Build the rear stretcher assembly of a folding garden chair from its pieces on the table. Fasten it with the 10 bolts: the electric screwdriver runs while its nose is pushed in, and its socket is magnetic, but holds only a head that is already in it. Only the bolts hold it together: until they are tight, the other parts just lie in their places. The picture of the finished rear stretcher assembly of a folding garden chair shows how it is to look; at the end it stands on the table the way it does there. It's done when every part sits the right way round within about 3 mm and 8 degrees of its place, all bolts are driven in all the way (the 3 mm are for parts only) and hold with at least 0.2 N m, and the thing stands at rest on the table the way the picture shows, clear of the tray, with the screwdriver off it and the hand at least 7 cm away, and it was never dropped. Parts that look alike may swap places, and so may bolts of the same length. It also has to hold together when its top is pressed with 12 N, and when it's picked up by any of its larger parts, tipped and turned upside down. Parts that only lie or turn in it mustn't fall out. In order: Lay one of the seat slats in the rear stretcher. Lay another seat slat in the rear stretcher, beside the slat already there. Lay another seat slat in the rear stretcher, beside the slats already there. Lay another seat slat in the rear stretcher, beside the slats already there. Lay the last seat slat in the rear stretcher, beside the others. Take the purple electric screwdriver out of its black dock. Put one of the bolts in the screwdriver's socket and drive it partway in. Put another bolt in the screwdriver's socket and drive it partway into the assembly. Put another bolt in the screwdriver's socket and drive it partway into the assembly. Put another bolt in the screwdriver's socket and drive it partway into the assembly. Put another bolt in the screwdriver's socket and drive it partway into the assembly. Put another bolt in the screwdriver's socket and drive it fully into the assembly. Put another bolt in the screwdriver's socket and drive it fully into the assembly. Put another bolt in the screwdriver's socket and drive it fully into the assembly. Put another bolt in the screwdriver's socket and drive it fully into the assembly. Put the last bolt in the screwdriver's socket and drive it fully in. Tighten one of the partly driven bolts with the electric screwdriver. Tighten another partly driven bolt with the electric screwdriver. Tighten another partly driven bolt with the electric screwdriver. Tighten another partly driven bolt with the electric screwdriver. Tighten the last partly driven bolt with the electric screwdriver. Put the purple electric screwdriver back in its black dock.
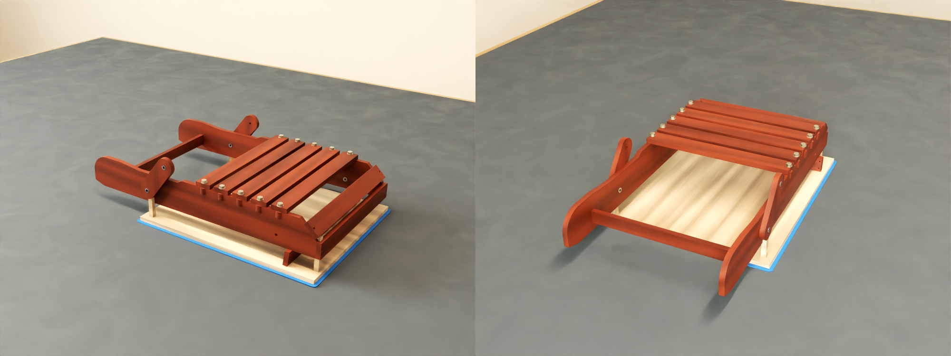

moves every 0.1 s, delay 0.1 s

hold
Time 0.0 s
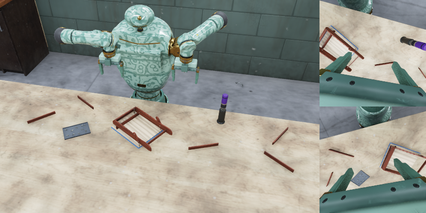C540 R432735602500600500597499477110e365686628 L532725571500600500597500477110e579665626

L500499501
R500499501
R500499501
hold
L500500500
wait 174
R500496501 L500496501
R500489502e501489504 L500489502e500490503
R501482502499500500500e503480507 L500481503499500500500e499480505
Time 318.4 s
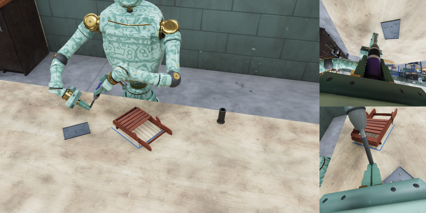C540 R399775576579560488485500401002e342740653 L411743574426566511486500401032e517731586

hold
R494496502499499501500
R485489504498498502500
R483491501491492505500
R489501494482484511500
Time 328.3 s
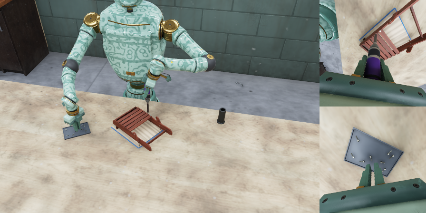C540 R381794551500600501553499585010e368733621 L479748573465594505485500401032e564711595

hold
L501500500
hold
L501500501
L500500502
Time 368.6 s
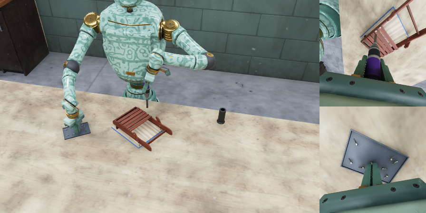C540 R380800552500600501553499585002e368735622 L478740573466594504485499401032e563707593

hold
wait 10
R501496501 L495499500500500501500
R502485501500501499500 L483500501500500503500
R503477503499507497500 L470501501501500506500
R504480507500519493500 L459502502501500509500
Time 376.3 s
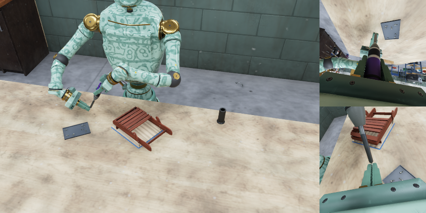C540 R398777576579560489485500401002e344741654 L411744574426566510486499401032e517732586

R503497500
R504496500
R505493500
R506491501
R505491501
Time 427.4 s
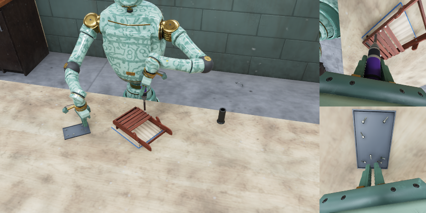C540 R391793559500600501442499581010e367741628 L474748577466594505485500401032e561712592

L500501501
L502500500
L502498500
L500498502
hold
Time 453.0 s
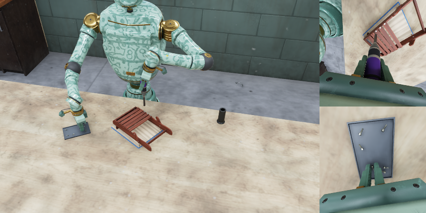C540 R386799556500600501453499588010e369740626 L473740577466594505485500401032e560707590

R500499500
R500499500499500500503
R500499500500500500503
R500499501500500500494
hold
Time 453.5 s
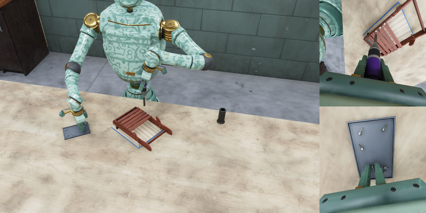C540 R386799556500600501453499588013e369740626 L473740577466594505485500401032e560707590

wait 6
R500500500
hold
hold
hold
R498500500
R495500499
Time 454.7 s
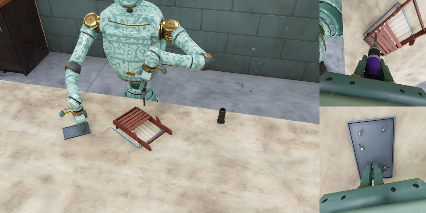C540 R386799556500600501453499588007e369740626 L473740577466594505485500401032e560707590

R494500498
R495500498
hold
R499500500500500500505
hold
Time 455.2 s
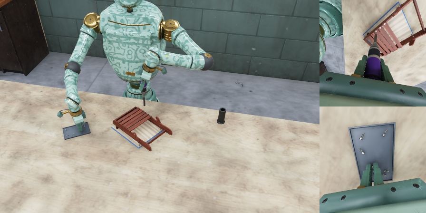C540 R384799555500600501453499588007e368739626 L473740577466594505485500401032e560707590

R500498501
R501493502500498500500
R502488503500496500500
R505488505500489500500
R508491507500483500500
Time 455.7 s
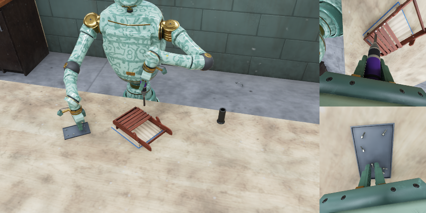C540 R384797555500600501450500587012e367739626 L473740577466594505485500401032e560707590

R509494507500483500500
R507495505500487500500
R503497503500493500500
hold
hold
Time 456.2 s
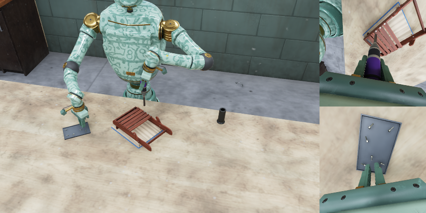C540 R387794558500600500430500571012e366740627 L473740577466594505485500401032e560707590

hold
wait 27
R500500500500501500503
R500502499500507500500
R499504498500513500495
R498506497500515500500
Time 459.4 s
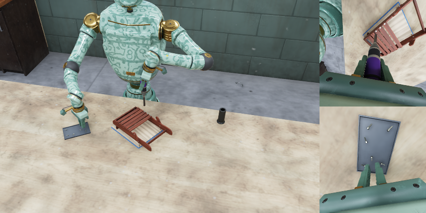C540 R387794557500600501435499576015e366740627 L473740577466594505485500401032e560707590

R499506497500514500500
R499506498500511500500
R499507500500507500500
R499506501500504500500
R500504501
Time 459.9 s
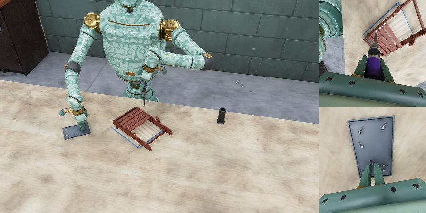C540 R387798556500600501452499588010e368740626 L473740577466594505485500401032e560707590

R500503500
R500503500
hold
hold
R500501501500500500497
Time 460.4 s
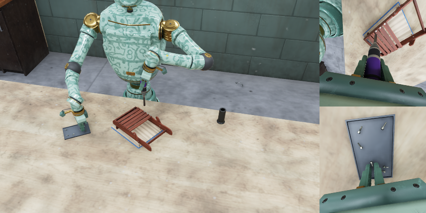C540 R386800556500600501453499588009e369740626 L473740577466594505485500401032e560707590

hold
hold
hold
R500501501500500500495
hold
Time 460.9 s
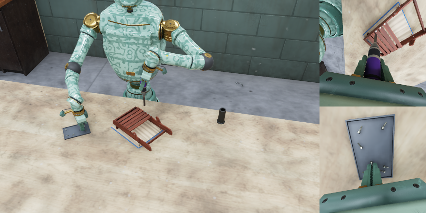C540 R386800556500600501453499588002e369741627 L473740577466594505485500401032e560707591

hold
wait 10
R500499501 L498499501
R500488501 L488499500500500503500
R501478502500504499500 L476500499500500506500
R502479504500516496500e495500504 L465501498501500508500e477517491
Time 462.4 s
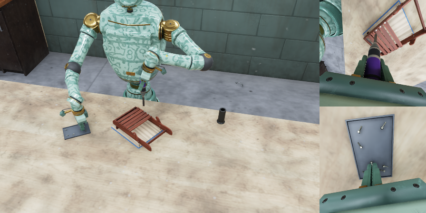C540 R387798556500600501453499588002e368740627 L471740577464593505485500401032e559708590

R503486505501529493500 L457502498501500510500
R503492506502537491500 L453503498501499511500
R504495508503539490500 L452503498501499511500
R504496508504539489500 L452502499501500511500
R503497507505539489500 L452502499501500512500
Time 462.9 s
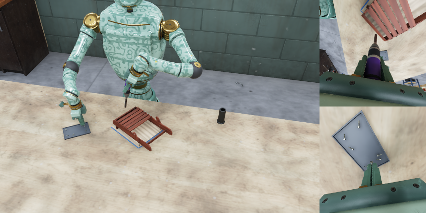C540 R388791559511599499497501600002e364742630 L451741576450587507485500401032e544718585

R503497507507539489500 L452501499502500512500
R504497508509539489500 L452501498502500512500
R503496508510538489500 L453502497501499511500e465522505
R503497508511537488500 L456502498501499510500
R503497508513537488500 L466501499501499508500
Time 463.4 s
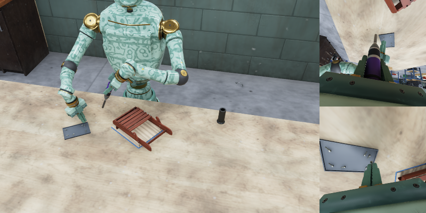C540 R390789563531595496569480570002e360744636 L422743574432573510485500401032e525728585

R503496508514537488500e495505511 L477500499500500506500
R504495508515536488500 L489498500
R504496508517535487500
R503496508518534487500
R503496508519534488500
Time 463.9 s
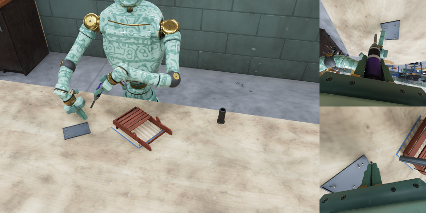C540 R392788567546588493588454510002e356746642 L411744574426567511485500401032e517732587

R503496508520533487500
R503496508521532487500
R502496508523531487500e494502510
R502495508524530486500
R503495508525529486500 L500499500
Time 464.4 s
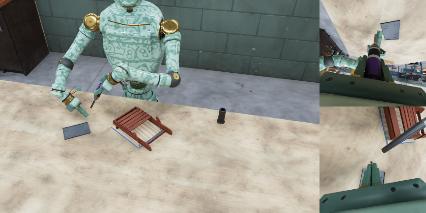C540 R394785572563577491554448434002e352746648 L411744574426567511485500401032e517732586

R503495508526528487500 L500499501500500501500
R503495508527527487500 L500499501
R503496507526525487500
R503496506522520489500
R503494505517514492500
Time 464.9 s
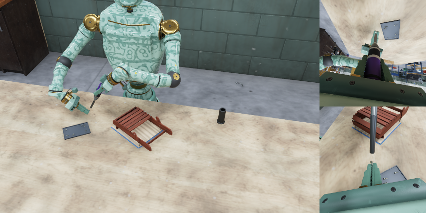C540 R395783575574566489504479402002e348745654 L411744574426566511485499401032e517733587

R504490502509507495500
R505489500e501500500
R504493500
R502497501500500500500
hold
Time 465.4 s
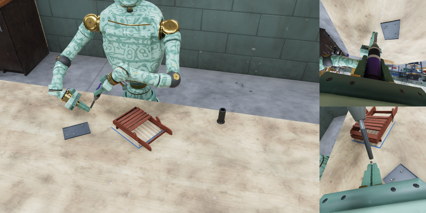C540 R397779576579560488485500401002e347745655 L411744574426566511485499401032e517733587

hold
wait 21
R502498499
R503498499
R503498499
R502497500
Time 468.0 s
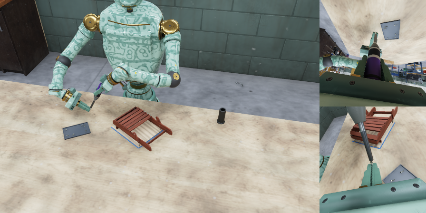C540 R398778576579560488485500401002e347745654 L411744574426566511485499401032e517733587

R501497499
R501498499
R502499500
hold
R501498502
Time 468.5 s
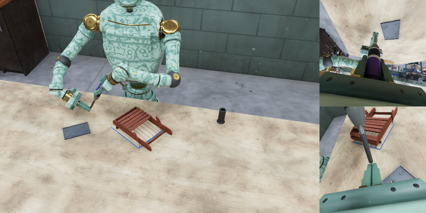C540 R399777576579560488485500401002e347745654 L411744574426566511485499401032e517733587

R500498502
R499498501
R499498501
R499497500
R500498499
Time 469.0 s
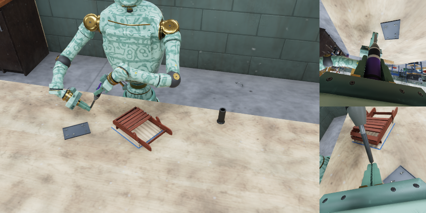C540 R398777576579560488485500401002e346744654 L411744574426566511485500401032e517733587

R502498499
R503498499
R503496500
R504494501
R506491500
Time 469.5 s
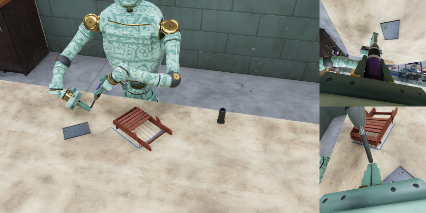C540 R399777576579560488485500401002e347744654 L411744574426567511485499401032e517732587

R507490500
hold
hold
hold
R502497500
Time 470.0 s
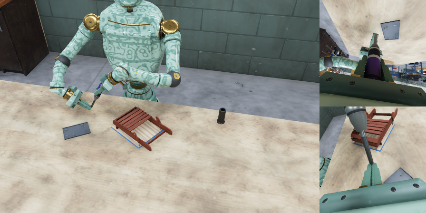C540 R400775576578561488485500401002e346744653 L412743574426567511485500401032e517732586

R500500500
R499502501
R500502501
R500501501
hold
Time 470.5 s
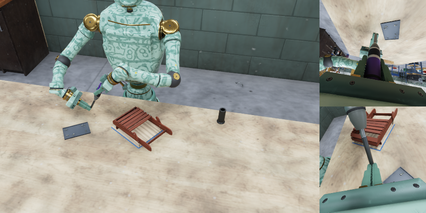C540 R399776576579560488485500401002e346744654 L411744574426566511485500401032e517732587

hold
hold
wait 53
R501500500500500500514
R501500500500500500508
R500499501
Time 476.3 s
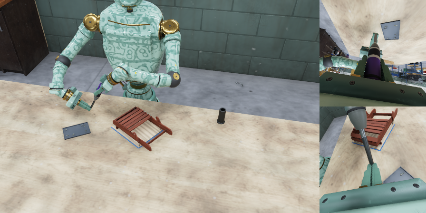C540 R399776576579560488485500401013e346744654 L411744574426567511485500401032e517732587

R494495501499499501500
R485490501497498502500
R486495495490491508500
R493505487482483516500
R500513482479477521500 L510498501500500498500
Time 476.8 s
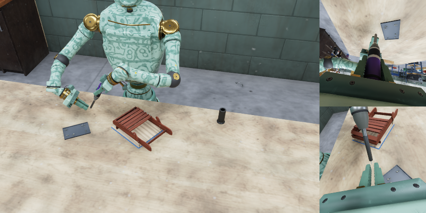C540 R395774575576563489492492401010e345742653 L411744574426566511485499401032e517733587

R501515480479473523500e518500473 L522497503499500495500
R500515479480471522500 L534496505499500491500
R500515479482469522504 L544496506499500489500
R499515479484468522500 L551497507498500488500
R500515479486467522497 L553497508498500487500
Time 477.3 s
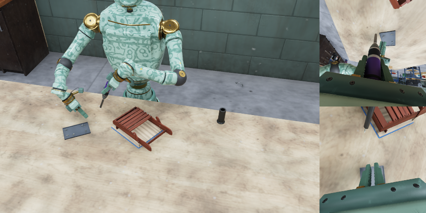C540 R394782565554584493543465416010e354741638 L422743575433573510486500401032e527727585

R500514480488466521500 L553497508498500486500
R499514480491465521500 L552497508499501487500
R498513481494465520500 L550497507499501487500
R499512481496465519500 L549497506498500487500e528480506
R500509484498471516500 L542498505499500489500
